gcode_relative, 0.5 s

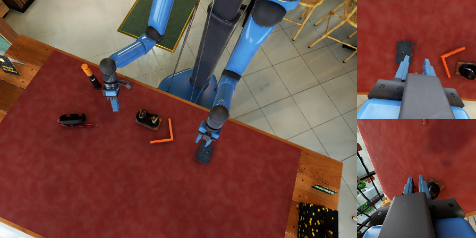R 626 -150 153, 46 38 -80, -61 -53 -59, 16. L 504 314 177, 37 7 -93, 20 -98 1, 38. Base. Camera 777 280 1154, -29 -13 -95, -59 80 7

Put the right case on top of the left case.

M100 (base) 57.2 -66.9 0.0
